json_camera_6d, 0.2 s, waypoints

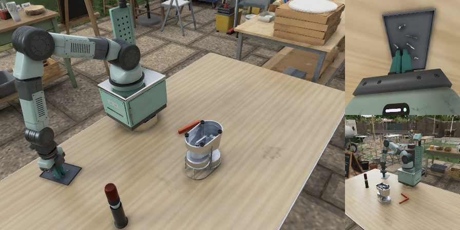R -472 249 1074, 6 79 62, 26 -61 75, 6. Camera 848, -5 -79 -62
{"arm": {"position": [-0.472, 0.249, 1.074], "rotation": [-0.965, -0.115, 0.235, 0.255, -0.608, 0.751], "gripper": 0.006}}

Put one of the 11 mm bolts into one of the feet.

{"arm": {"position": [-0.472, 0.244, 1.070], "rotation": [-0.965, -0.116, 0.234, 0.255, -0.608, 0.751], "gripper": 0.000}}
